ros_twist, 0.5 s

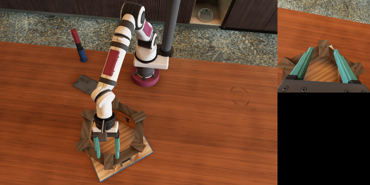R 541 -86 218, 50 5 -86, 10 -100 0, 58. Camera 707 46 936, -53 -6 -85, -12 99 0

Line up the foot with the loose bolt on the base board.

twist: {linear: {x: 0.015, y: 0.001, z: -0.029}, angular: {x: -0.12, y: 0.08, z: 0.22}}
gripper: {position: 0.058}
